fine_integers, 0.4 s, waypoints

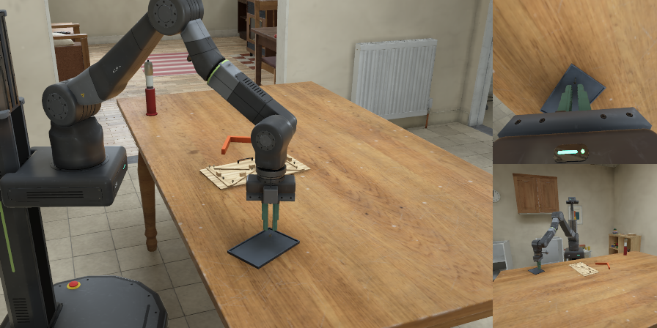R 586 -332 800, 1 0 -100, 100 -8 1, 10. Base. Camera 490 -1420 1420, 3 92 -39, 100 -3 0
58627,-33204,80023,23044,21218,71,1016,0,0,0

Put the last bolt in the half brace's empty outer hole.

58505,-33325,77470,24813,19051,113,1016,9,-10,-1
